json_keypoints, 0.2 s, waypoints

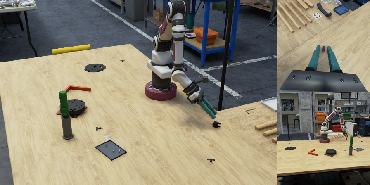R -67 391 824, -51 49 -71, 69 72 0, 26. Camera 764 1471 1605, -35 -82 -45, -92 40 -1
{"arm": {"points": [-6.1, 332.0, 909.0, -82.9, 374.3, 823.9, -51.4, 407.1, 823.9]}}

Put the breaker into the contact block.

{"arm": {"points": [-5.4, 331.4, 901.9, -82.2, 373.7, 816.9, -50.6, 406.5, 816.9]}}
